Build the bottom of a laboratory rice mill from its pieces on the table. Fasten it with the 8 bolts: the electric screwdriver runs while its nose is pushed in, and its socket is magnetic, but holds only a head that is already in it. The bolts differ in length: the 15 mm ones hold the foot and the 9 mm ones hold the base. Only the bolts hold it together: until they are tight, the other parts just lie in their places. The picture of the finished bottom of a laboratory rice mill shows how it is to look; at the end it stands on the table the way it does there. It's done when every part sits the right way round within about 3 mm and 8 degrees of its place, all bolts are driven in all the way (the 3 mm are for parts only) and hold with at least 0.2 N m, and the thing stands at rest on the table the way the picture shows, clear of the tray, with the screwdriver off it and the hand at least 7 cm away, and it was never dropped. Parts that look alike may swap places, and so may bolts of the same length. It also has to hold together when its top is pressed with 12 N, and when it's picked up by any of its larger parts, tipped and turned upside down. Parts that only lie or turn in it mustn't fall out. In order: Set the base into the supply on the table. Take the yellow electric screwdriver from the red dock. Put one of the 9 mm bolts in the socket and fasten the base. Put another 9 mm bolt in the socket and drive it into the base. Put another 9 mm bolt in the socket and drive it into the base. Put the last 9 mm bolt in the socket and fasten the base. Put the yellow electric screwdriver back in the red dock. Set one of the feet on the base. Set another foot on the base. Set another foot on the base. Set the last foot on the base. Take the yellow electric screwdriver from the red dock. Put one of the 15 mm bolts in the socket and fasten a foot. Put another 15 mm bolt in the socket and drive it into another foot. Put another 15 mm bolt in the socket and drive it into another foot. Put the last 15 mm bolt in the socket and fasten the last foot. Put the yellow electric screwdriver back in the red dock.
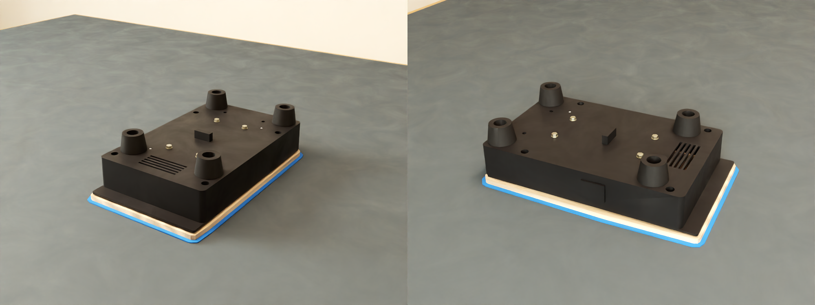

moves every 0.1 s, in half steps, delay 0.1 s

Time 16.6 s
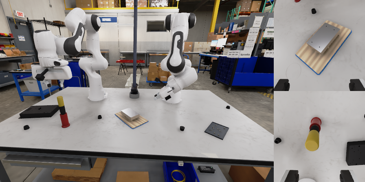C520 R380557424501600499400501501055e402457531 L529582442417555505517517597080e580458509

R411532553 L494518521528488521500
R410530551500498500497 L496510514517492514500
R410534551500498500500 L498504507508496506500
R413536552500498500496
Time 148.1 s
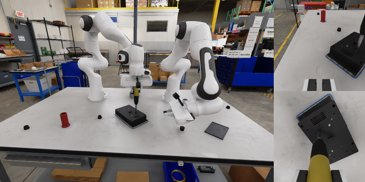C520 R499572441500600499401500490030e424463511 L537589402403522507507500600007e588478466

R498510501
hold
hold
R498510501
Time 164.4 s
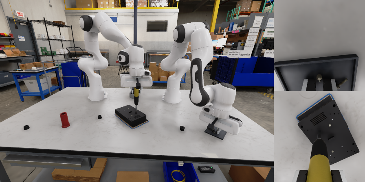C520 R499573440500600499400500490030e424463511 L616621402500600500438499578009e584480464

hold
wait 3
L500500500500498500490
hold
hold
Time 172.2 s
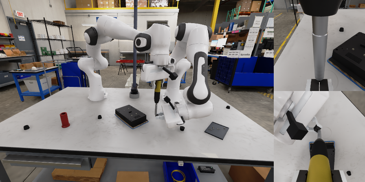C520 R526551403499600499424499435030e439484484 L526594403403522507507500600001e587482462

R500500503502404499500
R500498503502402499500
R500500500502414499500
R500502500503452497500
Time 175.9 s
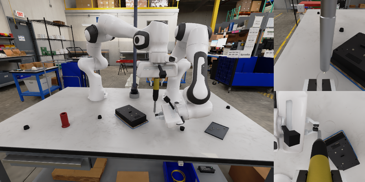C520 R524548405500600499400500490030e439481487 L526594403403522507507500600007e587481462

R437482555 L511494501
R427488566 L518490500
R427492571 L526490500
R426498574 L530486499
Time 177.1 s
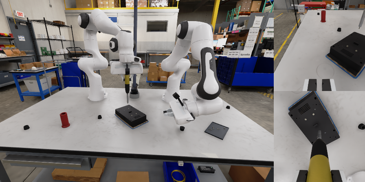C520 R483555447501600499400500490030e414457531 L537589402403522507507500600007e591478466

R470554530500500500500
R480544517
R489530509
R495516504
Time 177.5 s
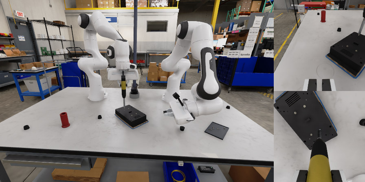C520 R478566453501600499400500490030e412457534 L537589402403522507507500600007e591478466

hold
hold
hold
R500498500
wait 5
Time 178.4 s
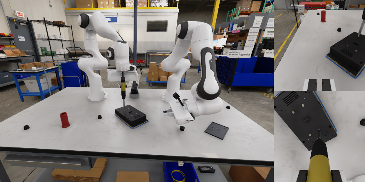C520 R477568453500600499400500490030e413457534 L537589402403522507507500600007e591478466

hold
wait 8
R500500500
R500504500
R500508500
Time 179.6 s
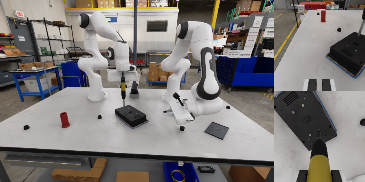C520 R477568453500600499400500490030e413457534 L537589402403522507507500600007e591478466

R500508500
R500506500
R500510500
R500514500
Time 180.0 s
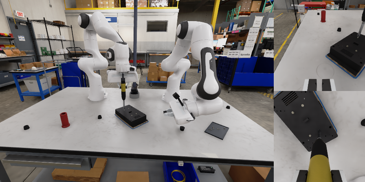C520 R477569453500600499400500490030e413457532 L537589402403522507507500600007e591478466

R500516500
R500512500
R500512500
R498508501
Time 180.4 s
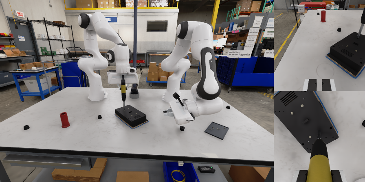C520 R478572453500600499400500490030e414458531 L537589402403522507507500600007e591478466

hold
hold
hold
hold
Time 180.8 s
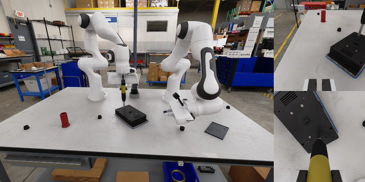C520 R478572453500600499400500490030e414458531 L537589402403522507507500600007e591478466

hold
hold
hold
R498508501
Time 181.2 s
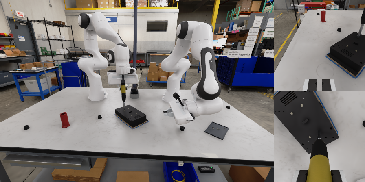C520 R478572453501600499400500490030e414458530 L537589402403522507507500600007e591478466

R498510501
hold
hold
R500510500
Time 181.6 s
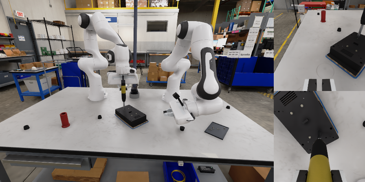C520 R477573453501600499400500490030e414458530 L537589402403522507507500600007e591478466

hold
R498508501
hold
R498510501
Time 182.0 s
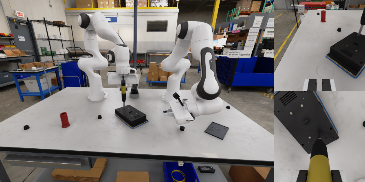C520 R478573453500600499400500490030e414458530 L537589402403522507507500600007e591478466

hold
hold
hold
R498510501
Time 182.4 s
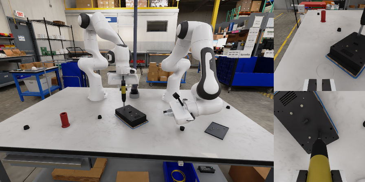C520 R478573453500600499400500490030e414458530 L537589402403522507507500600007e591478466

hold
hold
hold
R498510501
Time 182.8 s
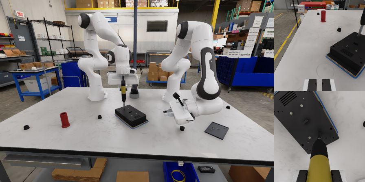C520 R478573453500600499400500490030e414458530 L537589402403522507507500600007e591478466

hold
hold
hold
hold
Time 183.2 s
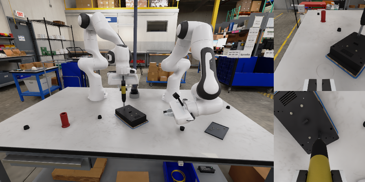C520 R478573453500600499401500490030e415458530 L537589402403522507507500600007e591478466

hold
hold
hold
hold
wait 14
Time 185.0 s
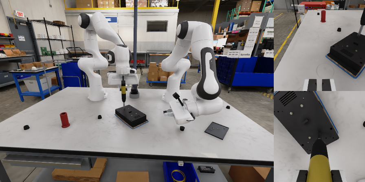C520 R478573453500600499400500490030e415458530 L537589402403522507507500600007e591478466

hold
hold
hold
hold
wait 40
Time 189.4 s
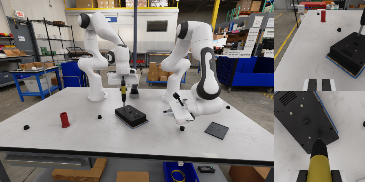C520 R478573453500600499400500490030e415458530 L537589402403522507507500600007e591478466

hold
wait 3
L506500501499500496500
L513502500497500490505
L521504501495502478500
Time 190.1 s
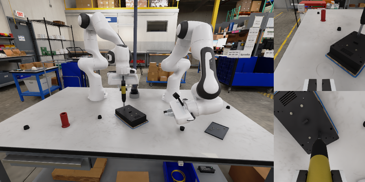C520 R478573453500600499400500490030e415458530 L538589402403524507507500600007e591478466

L529508504494502468507
L539510506492502460500
L547514510492504452506
L553514511489504446500
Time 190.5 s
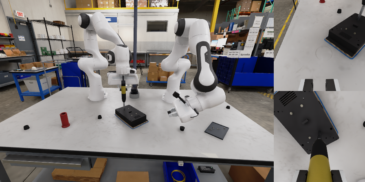C520 R478573453500600499400500490030e415458530 L545591403412547507509503600022e588473472

R498512501 L553516513491504442506
L555520516490506441500
L555522516490506441506
L551526518491506440500
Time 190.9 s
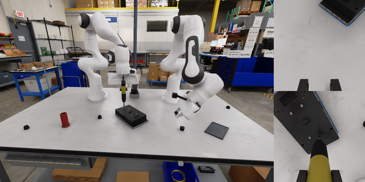C520 R478573453500600499400500490030e415458529 L557595406437578505514505599034e584467481

L545530517493508441505
L540536516494508443500
L534540513494506445503
L523538509494506453500
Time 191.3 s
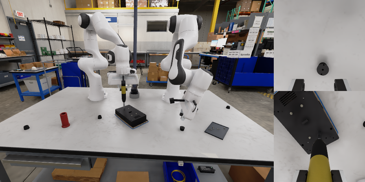C520 R478573453500600499400500490030e415458529 L567601410473596503521503598042e581465485

R498510501 L515532508496506461500
L508522504495504473500
L506514501496502483500
L503508500498502491500
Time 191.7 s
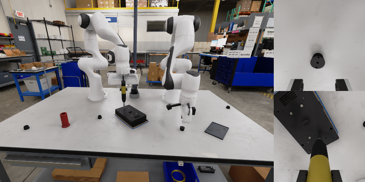C520 R478573453500600499400500490030e415458530 L570607411497600500524500597043e576467482

L500502500500502497504
hold
hold
hold
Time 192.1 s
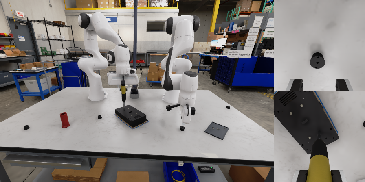C520 R478573453500600499400500490030e415458530 L570607411500600500525500597046e575467482

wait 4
L500500500500500500503
hold
hold
L500500500500500500495
hold
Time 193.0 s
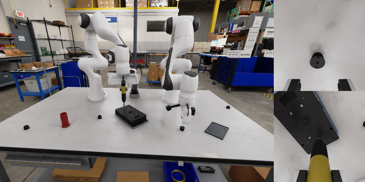C520 R478573453500600499400500490030e415458529 L570607411500600500525500597050e575467482

hold
hold
R498506501
R497502503
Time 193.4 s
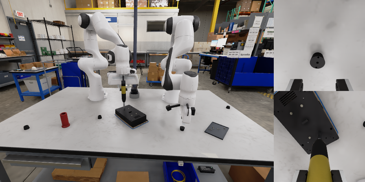C520 R478573453500600499400500490030e415458529 L570607411500600500525500597044e575467482

R496490501500498500500
R492480499500496500500
R482466494498492501500
R470452489498488501500
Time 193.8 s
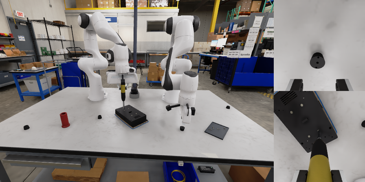C520 R476571453501600499401500488030e414457531 L570607411500600500525500597044e575467482

R453446481500482500500
R437448477501476502500
R422452471501472502500e479502541
R409458469500472500500
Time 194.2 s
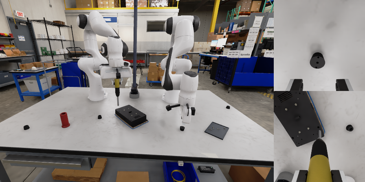C520 R466560449500600498404500472030e408457539 L570607411500600500525500597044e575467482

R405464467500472500500
R402470467500470500500
R401476465501470502500
R398482465501470502500 L500500500
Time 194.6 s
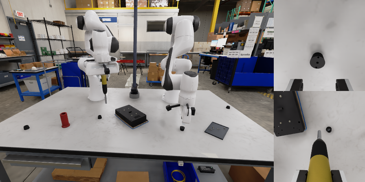C520 R445553442501600499412500452030e404458546 L570607411500600500525500597044e575467482

R398486462498470501500
R400490461498470501500
R398494462498470501500
R395498465500470500500
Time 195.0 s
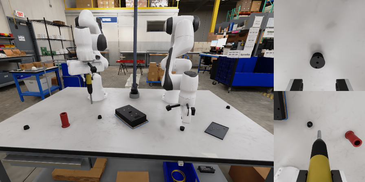C520 R424551434501600499426500433030e401458545 L570607411500600500525500597044e575467482

R393498464500470500500
R394498463498470501500
R398502468498472501500
R406508471498474501500
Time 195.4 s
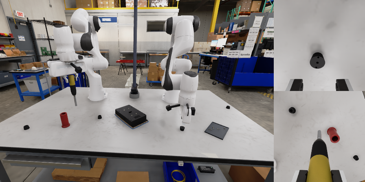C520 R402551427502600499443500418030e399457541 L570607411500600500525500597044e575467482

R421512477500478500500
R442514483500482500500
R463512489498488501500
R482512494500494503500
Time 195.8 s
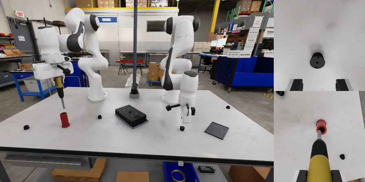C520 R387553423502600499457500410030e398457534 L570607411500600500525500597044e575467482

R495506497
R499502498500498500500
hold
R500498500
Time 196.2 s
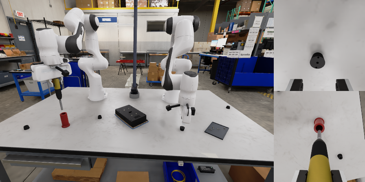C520 R386555422501600499459500409030e398457532 L570607411500600500525500597044e575467482

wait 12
R500506500
R497514500
R497532500
R498546501
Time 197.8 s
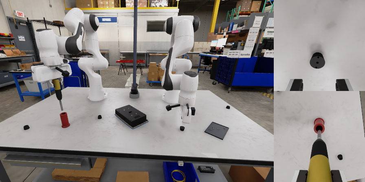C520 R386556422501600499459500409030e398457532 L570607411500600500525500597044e575467482

R500560500
R499564498
R499566498
R499560498
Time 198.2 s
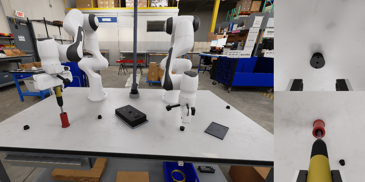C520 R385568422502600499459500409030e400458525 L570607411500600500525500597044e575467482

R502548499
R501536502
R501524502
R501518502
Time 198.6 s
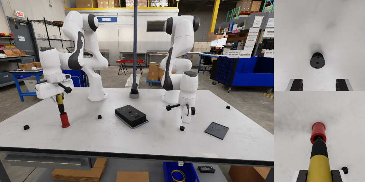C520 R385579422501600499459500409030e401459517 L570607411500600500525500597044e575467482

R499500498
hold
R500498500
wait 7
R500492500
